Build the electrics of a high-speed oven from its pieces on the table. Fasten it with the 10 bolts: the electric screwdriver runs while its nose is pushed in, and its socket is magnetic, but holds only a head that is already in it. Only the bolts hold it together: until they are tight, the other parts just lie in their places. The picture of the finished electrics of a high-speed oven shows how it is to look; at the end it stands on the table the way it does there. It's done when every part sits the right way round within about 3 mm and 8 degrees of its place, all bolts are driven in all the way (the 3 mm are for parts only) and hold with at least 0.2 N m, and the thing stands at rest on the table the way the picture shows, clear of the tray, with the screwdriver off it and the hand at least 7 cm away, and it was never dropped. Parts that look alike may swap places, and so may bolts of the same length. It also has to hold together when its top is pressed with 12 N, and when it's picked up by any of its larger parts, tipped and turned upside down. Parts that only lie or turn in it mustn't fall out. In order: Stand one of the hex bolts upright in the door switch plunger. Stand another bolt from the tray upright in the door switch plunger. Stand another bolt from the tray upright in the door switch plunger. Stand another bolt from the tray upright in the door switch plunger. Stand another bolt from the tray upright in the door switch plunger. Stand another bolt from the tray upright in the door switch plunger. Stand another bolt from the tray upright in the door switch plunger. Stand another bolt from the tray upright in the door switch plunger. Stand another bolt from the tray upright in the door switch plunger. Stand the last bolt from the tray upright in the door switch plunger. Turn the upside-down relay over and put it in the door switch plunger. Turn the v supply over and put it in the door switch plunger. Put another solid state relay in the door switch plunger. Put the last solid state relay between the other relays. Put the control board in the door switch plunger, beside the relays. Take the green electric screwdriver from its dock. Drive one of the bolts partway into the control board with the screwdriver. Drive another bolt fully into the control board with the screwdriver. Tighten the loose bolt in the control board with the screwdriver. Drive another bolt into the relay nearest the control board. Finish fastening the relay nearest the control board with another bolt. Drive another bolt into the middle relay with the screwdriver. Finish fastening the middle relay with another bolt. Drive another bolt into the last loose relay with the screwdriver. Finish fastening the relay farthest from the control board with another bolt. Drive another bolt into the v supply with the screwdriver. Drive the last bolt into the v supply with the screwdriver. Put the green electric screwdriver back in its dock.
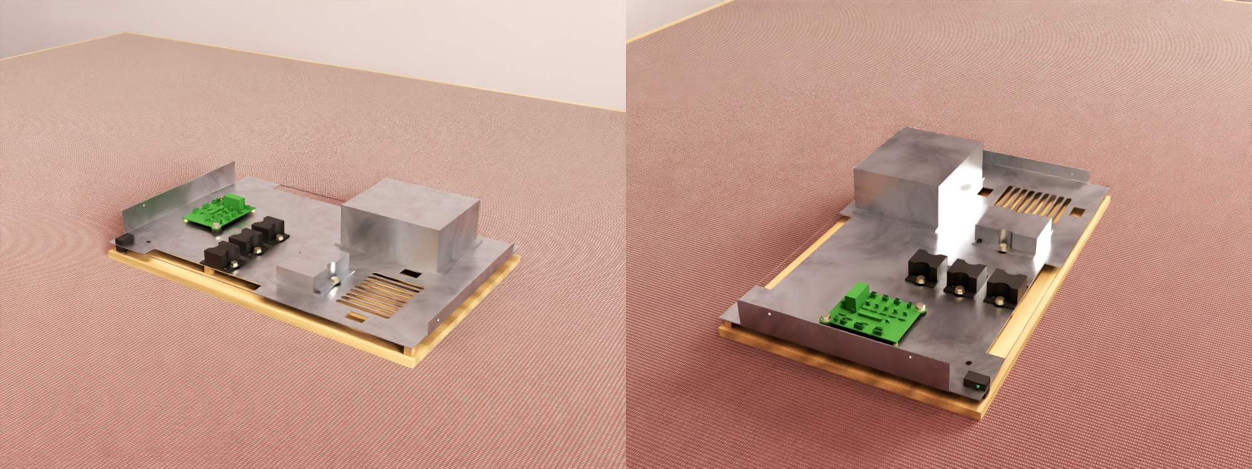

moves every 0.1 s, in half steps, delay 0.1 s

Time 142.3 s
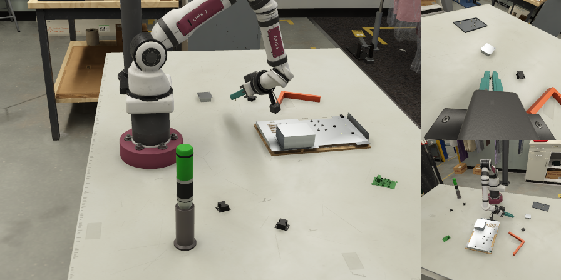C528 R523670644450554567573485567006

R524502481504468491500
R524502481504468489500
R523504484501468488500
R521502483499468489500
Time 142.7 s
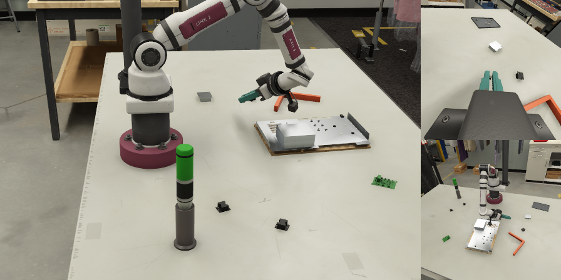C528 R528671639439557555553478582006

R520502481497468490500
R520502481495468489500
R518502482495468489500
R518502482493470490500
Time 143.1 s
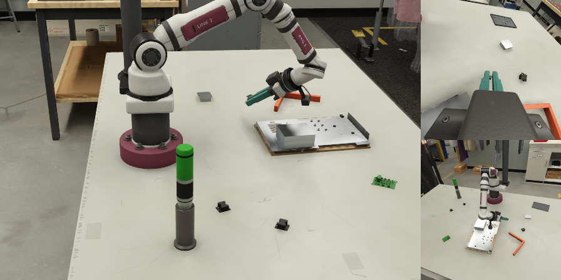C528 R532671636433562539533477592006

R517502480491468491500
R515500481491468491500
R513500482489470492500
R514502479487470493500
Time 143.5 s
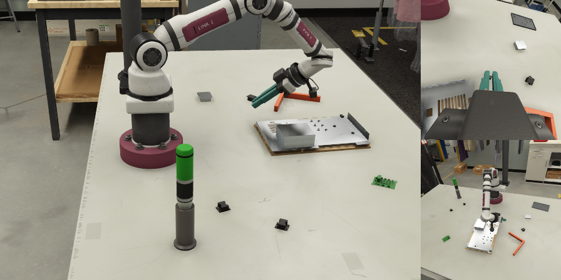C528 R535671632430569519509482598006

R514502479487468493500
R514502479487470491500
R514504479485472492500
R519504475486476494500
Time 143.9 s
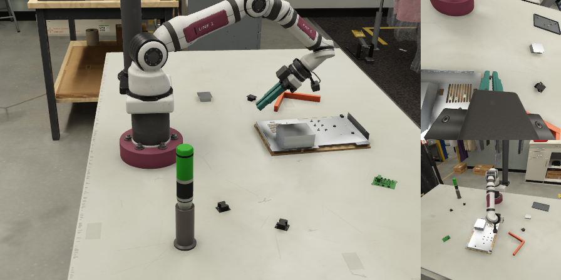C528 R539672627432574496486492599006

R522506469487484496500
R527506464492494497500
R527508464496504497500
R522510469499508498500
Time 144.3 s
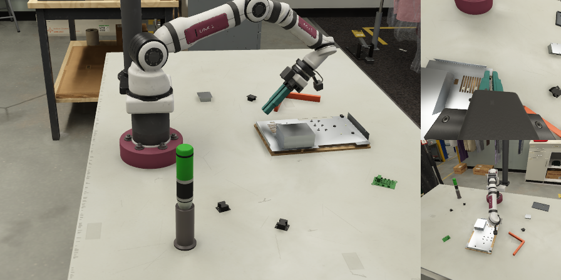C528 R544673620435574484477500597006

R516514479499508498500
R508514489
R504512494
R502508499500500500500
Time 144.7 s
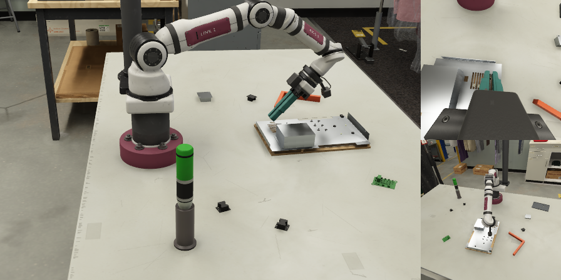C528 R547676616435575487481501598006

hold
hold
R500500500
hold
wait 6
